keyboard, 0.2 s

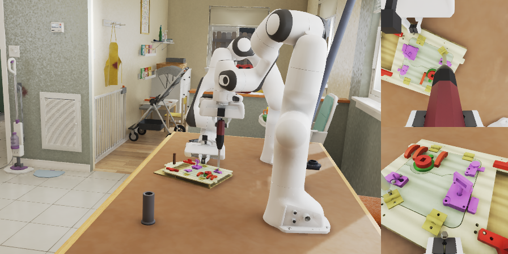R 86 552 1748, -14 50 -86, -99 0 16, 2. L 153 348 1661, 0 100 0, 99 0 -16, 34. Camera 590, 1 22 98, 100 -4 0

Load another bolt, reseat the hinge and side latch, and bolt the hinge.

R> a1 r2 w1 x2 L> r3 x34
